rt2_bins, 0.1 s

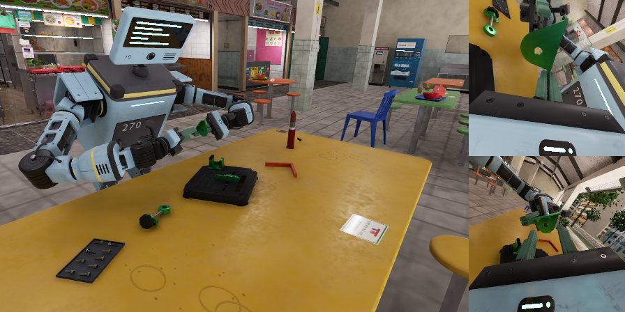R 485 -50 230, -2 99 12, 70 -7 71, 41. L 438 30 209, -34 -92 -20, -71 11 69, 3. Base. Camera 1244 -763 529, -57 74 -35, 79 62 3

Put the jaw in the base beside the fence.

0 128 128 128 128 128 128 160 128 125 129 127 129 130 254 128 128 128
